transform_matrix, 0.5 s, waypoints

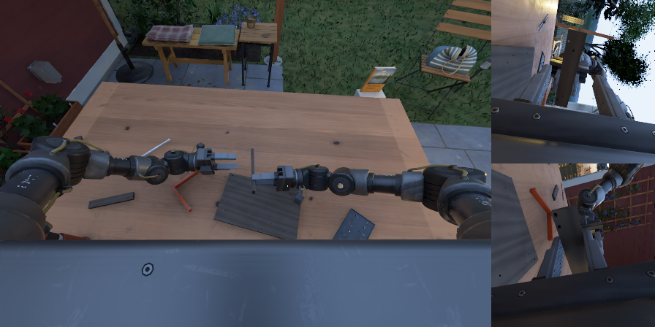R 393 -35 138, 0 100 -6, 0 6 100, 29. L 463 44 141, 0 -100 0, -1 0 100, 60. Base. Head 0 60. Camera 117 0 730, 50 0 -87, 0 -100 0
right matrix: -1.000 0.002 -0.005 0.393 -0.005 0.060 0.998 -0.035 0.003 0.998 -0.060 0.138; gripper: 0.029
left matrix: 1.000 -0.005 0.002 0.463 0.002 -0.002 -1.000 0.044 0.005 1.000 -0.002 0.141; gripper: 0.060
base: 0.000 0.000 0.000
head: -0.001 1.048

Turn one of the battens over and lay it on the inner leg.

right matrix: -1.000 0.004 0.002 0.395 0.002 -0.001 1.000 -0.009 0.004 1.000 0.001 0.140; gripper: 0.017
left matrix: 1.000 0.000 0.002 0.462 0.002 -0.004 -1.000 0.043 0.000 1.000 -0.004 0.141
head: 0.001 1.046
